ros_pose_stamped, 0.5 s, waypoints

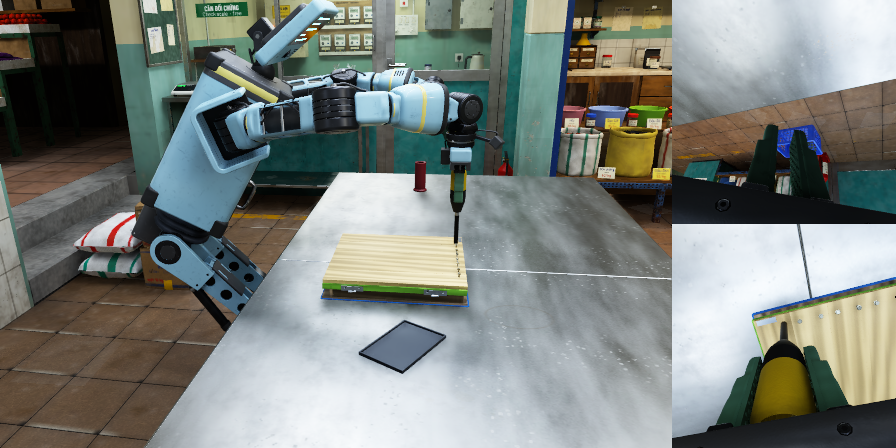R 602 -408 171, 0 -1 -100, -26 -96 1, 37. L 774 294 175, 40 34 -85, -64 77 0, 13. Base. Camera 215 -1663 563, 7 94 -34, 100 -8 -3
right_pose: {position: {x: 0.6019, y: -0.4076, z: 0.1709}, orientation: {x: 0.991, y: -0.132, z: -0.001, w: 0.004}}
right_gripper: {position: 0.0373}
left_pose: {position: {x: 0.7740, y: 0.2935, z: 0.1751}, orientation: {x: -0.325, y: 0.906, z: 0.093, w: 0.256}}
left_gripper: {position: 0.0130}
base: {forward: 0.0000, left: 0.0000, turn_left: 0.000}

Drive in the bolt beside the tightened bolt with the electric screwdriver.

right_pose: {position: {x: 0.6020, y: -0.4081, z: 0.1637}, orientation: {x: 0.991, y: -0.132, z: -0.001, w: 0.001}}
right_gripper: {position: 0.0003}
left_pose: {position: {x: 0.7748, y: 0.2932, z: 0.1745}, orientation: {x: -0.324, y: 0.906, z: 0.094, w: 0.256}}
base: {forward: 0.0000, left: 0.0001, turn_left: 0.000}
